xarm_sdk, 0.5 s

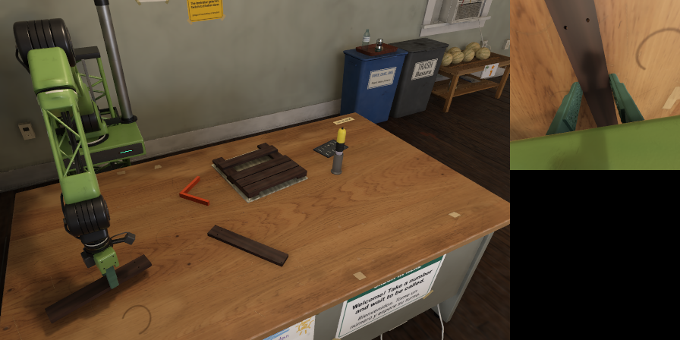R 911 -12 51, 0 0 -100, 96 28 0, 47. Base. Camera 1696 81 876, -75 35 -56, 43 90 -1
arm.set_servo_cartesian([911.2, -12.2, 51.1, -179.9, 0.3, 106.3])
arm.set_gripper_position(382)
base.move(0.0, 0.0, 0.0)

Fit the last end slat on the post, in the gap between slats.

arm.set_servo_cartesian([911.3, -12.1, 101.7, -179.8, 0.3, 106.3])
arm.set_gripper_position(303)
base.move(0.0, -0.1, 0.0)
